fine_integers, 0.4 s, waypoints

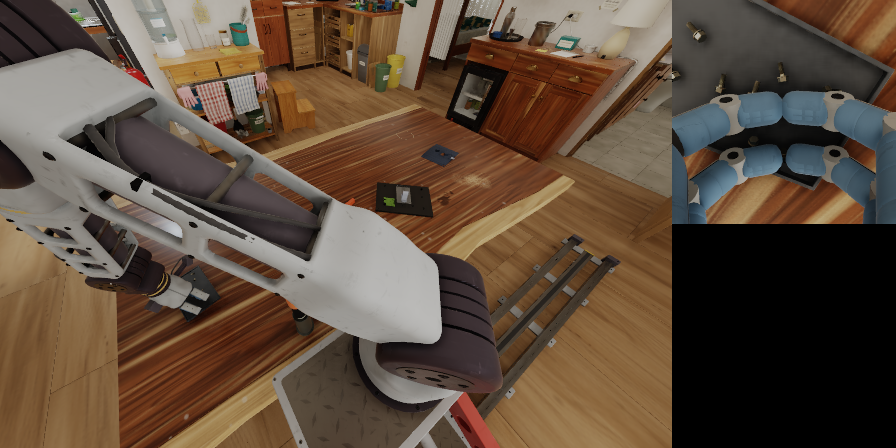R 693 348 765, 8 -9 -99, -79 -61 -1, 0, tips 18 -7 130, 18 6 130, -18 9 130, -18 -9 130. Base. Head -34 50. Camera 266 147 1398, 53 -36 -77, -56 -83 0
69256,34751,76469,27771,-13572,1691,0,1842,-736,12990,1842,639,12979,-1842,850,13047,-1842,-931,13042,0,0,0,-5948,8728

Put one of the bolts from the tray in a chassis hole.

69199,34763,77383,27769,-13573,1696,0,1842,-682,12959,1842,483,12906,-1842,560,12902,-1842,-603,12837,0,-7,0,-5938,8728
